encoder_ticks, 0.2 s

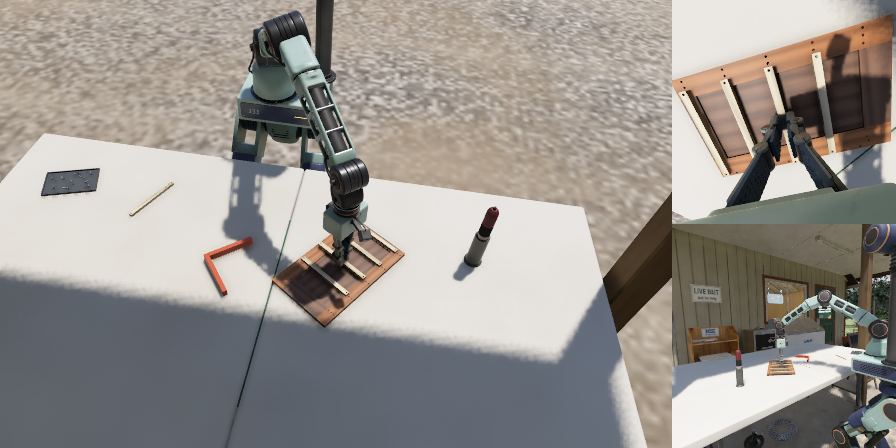R joints -20 53 16 74 -15 56 -17, 560 298 38, 0 1 -100, 82 -57 -1, 10. Torso joints 280. Base. Camera 1333 349 1035, -66 -6 -75, -15 99 5
1825,2648,2235,2884,1872,2687,1856,10,280,0,0,2048

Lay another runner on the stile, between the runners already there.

1825,2650,2234,2885,1872,2685,1856,0,280,0,0,2048
